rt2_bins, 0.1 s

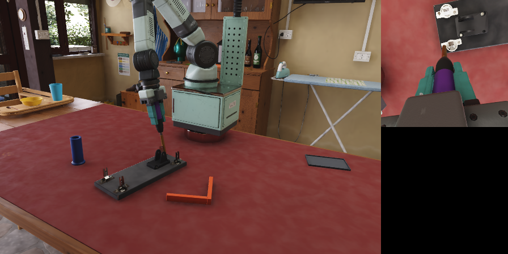R 312 -42 913, -1 22 -97, 99 -15 -4, 30. Camera 1125 572 1240, -82 -47 -33, -51 86 2

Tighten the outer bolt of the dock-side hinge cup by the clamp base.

0 128 129 128 127 127 128 254
